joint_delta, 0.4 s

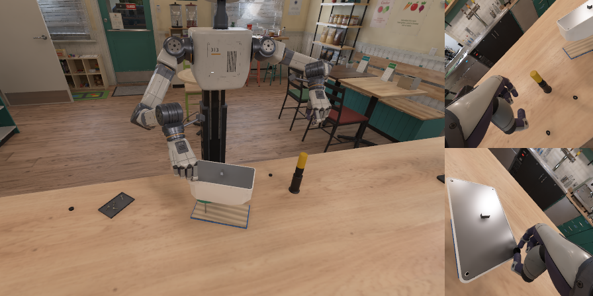R joints 33 30 -21 96 36 -79 8, 621 -242 196, 0 -1 -100, 96 26 0, 4, tips 18 32 107, 18 59 108, 6 44 66, -10 42 59, -21 40 53. L joints 27 72 -26 129 56 -71 37, 471 300 273, 1 0 -100, -98 18 0, 18, tips 17 -24 107, 17 -70 108, 7 -44 74, -10 -40 66, -21 -39 60. Torso joints 763. Base. Camera 1192 -284 687, -81 22 -55, 25 97 2

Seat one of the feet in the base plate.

R498499499493499507497496t500502498i500496498r500500500l500500500 L500500500500500500500501t500500500i500500500m500500500r500500500l500500500
